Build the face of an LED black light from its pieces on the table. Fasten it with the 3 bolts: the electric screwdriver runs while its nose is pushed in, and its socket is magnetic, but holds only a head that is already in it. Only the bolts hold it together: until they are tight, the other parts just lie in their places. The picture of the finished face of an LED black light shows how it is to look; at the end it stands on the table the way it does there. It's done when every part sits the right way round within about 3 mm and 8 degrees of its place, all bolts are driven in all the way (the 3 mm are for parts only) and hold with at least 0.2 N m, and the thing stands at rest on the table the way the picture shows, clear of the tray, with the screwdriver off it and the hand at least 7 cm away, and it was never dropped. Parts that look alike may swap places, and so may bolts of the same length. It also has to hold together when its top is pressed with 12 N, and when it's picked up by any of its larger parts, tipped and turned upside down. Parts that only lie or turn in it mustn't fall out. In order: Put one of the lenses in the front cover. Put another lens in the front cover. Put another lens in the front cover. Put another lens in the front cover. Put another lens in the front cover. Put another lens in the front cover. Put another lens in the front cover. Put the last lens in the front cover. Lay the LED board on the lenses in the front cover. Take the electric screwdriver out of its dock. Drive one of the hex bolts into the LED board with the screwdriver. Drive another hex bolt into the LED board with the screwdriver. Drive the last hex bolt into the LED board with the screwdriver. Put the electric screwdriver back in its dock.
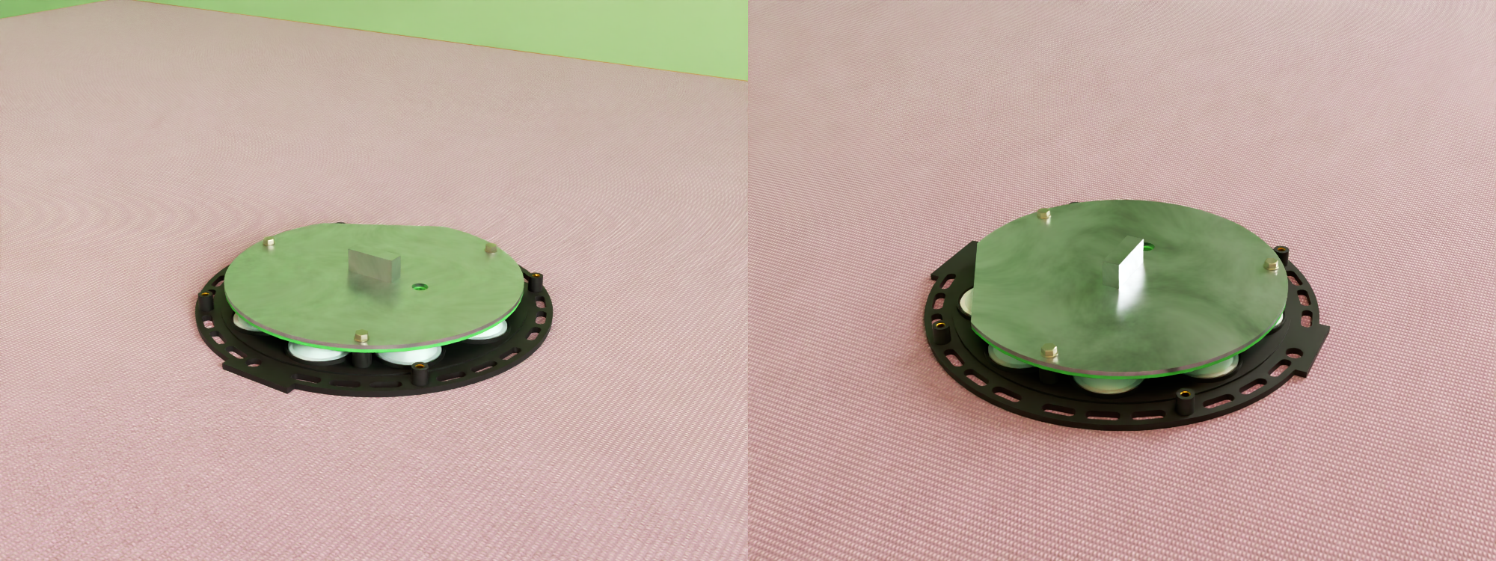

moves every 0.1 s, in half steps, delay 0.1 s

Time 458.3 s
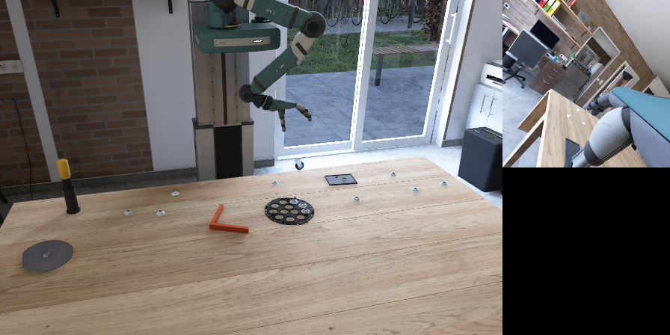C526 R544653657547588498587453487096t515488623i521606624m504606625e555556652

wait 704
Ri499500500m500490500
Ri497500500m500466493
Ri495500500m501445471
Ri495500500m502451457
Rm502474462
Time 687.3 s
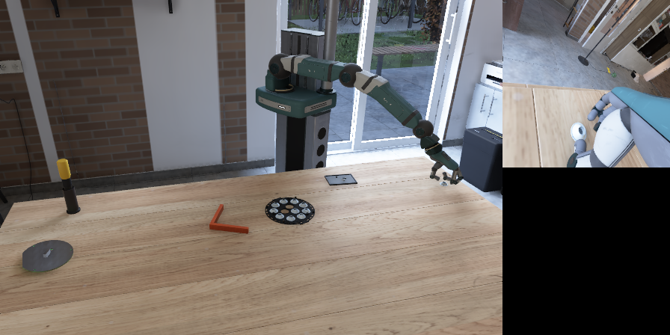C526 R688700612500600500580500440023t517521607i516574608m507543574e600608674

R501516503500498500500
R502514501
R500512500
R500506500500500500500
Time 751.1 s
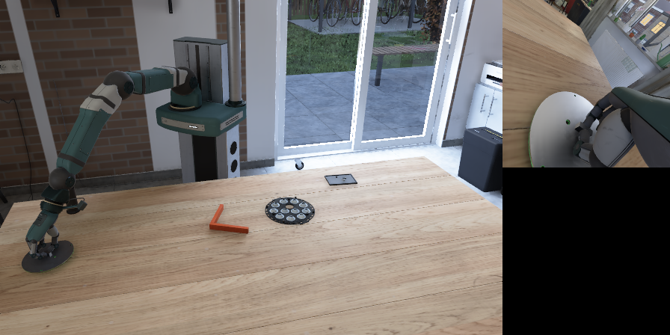C526 R343700501503600494445496416000t518535606i519554608m507545564e387594590

R499500502486528481500
R500500500487526484500
R500500500487522486500
R500500500489518489500
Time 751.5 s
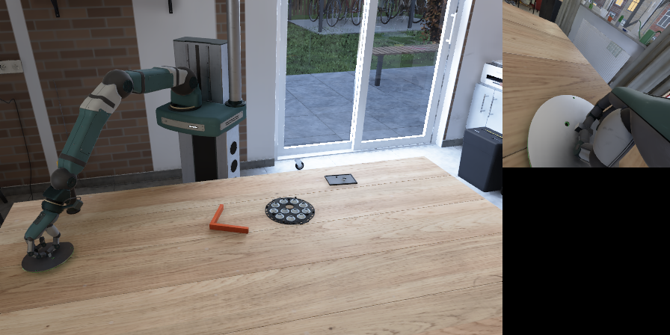C526 R343700501513598482429497430000t518535606i519554608m507545564e387593591

R499500502492512492500
R497500501495506496500
hold
hold
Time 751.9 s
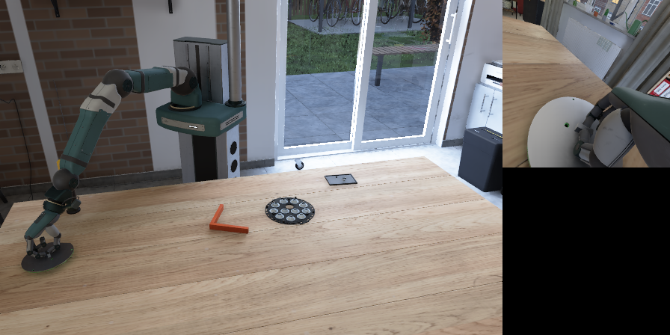C526 R343700501516596476424497436000t518535606i519554608m507545564e387593591

hold
hold
hold
hold
hold
hold
hold
hold
hold
hold
Rt500503499
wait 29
Rt501503499
hold
hold
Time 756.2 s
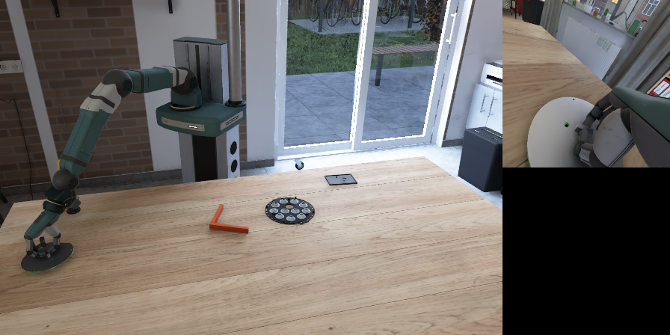C526 R343700501516596476424497436000t518535606i519554608m507545564e387593591

hold
hold
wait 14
R500496500
R500492500
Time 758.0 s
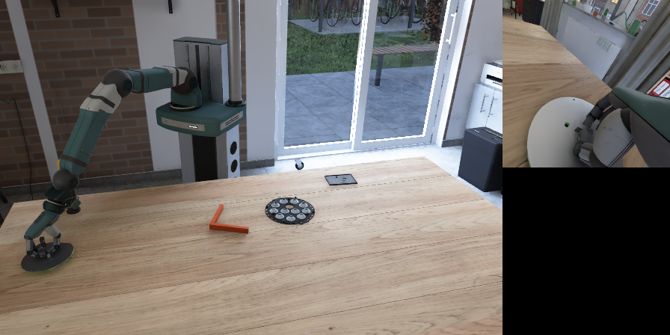C526 R343700501516596477424497436000t518535606i519554608m507545564e387593591

R500484500t500504499
R500476500500500500500
R500470500
R500470500i501496498
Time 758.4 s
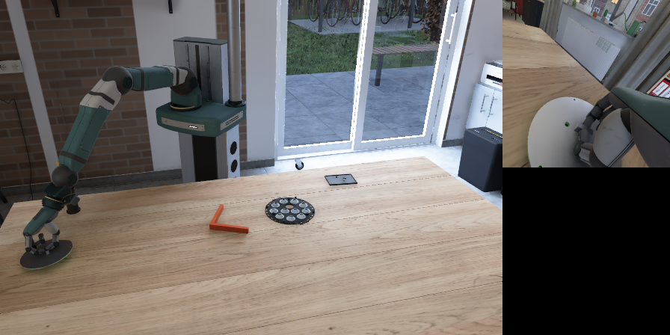C526 R343696501516596476424497436000t517535606i519554608m507545564e387589592

R498478499
hold
hold
R500498500
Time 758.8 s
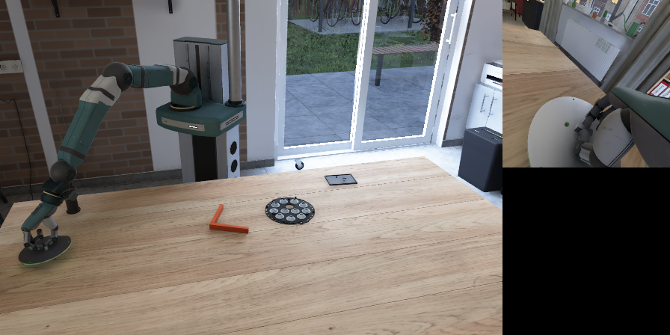C526 R343693501516596477424497436000t517536606i520554608m507545564e387587592

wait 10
R502492501
R504472500
R513454495500498500500
R534444491500496500500
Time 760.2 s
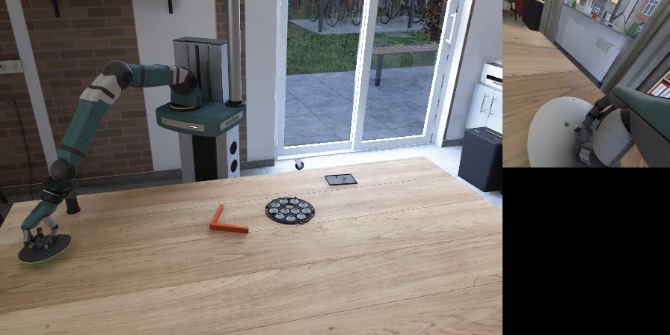C526 R343689500516596476424497435000t517536606i520554608m507545564e389583593

R557450487500492500500
R580466480500488500500
R595486475500486500500
R601498475498484499500t501503498
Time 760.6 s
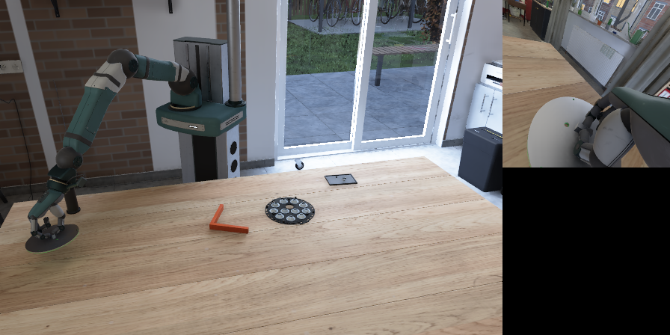C526 R354681498517596477428497431000t517536606i520554608m507545564e394576593

R604502479498484499500
R608500485498484499500
R609498489499484497500
R608500491501484498500t501504499
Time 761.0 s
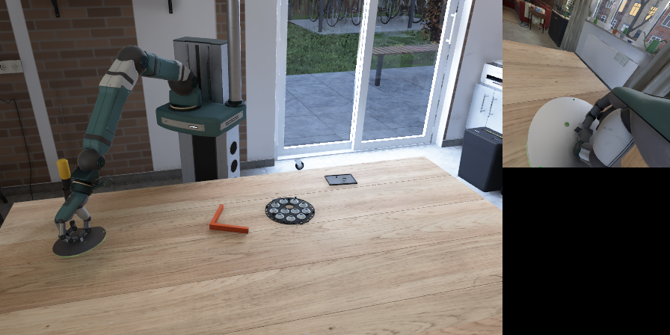C526 R376681493520595478436496423000t518535606i520554608m507545564e403573591

R606498495500484500500
R607498497498484499500
R608498500498484499500i500496497
R607498504501484498500
